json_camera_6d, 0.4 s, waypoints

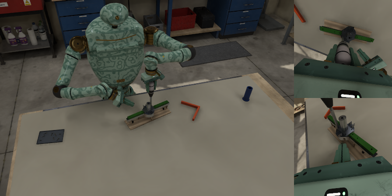R -95 39 1552, 83 42 37, 0 66 -75, 2. L 24 -55 1484, 0 75 66, -86 33 -38, 36. Base. Camera 1159, 0 -75 -66
{"right": {"position": [-0.095, 0.039, 1.552], "rotation": [0.560, -0.620, -0.550, -0.002, 0.663, -0.749], "gripper": 0.002}, "left": {"position": [0.024, -0.055, 1.484], "rotation": [0.506, 0.567, -0.650, -0.863, 0.335, -0.379], "gripper": 0.036}, "base": [0.000, 0.000, 0.000]}

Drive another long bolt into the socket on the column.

{"right": {"position": [-0.095, 0.040, 1.552], "rotation": [0.560, -0.620, -0.550, -0.002, 0.663, -0.749], "gripper": 0.000}, "left": {"position": [0.024, -0.071, 1.469], "rotation": [0.562, 0.544, -0.622, -0.827, 0.373, -0.421], "gripper": 0.026}, "base": [0.000, 0.000, 0.000]}
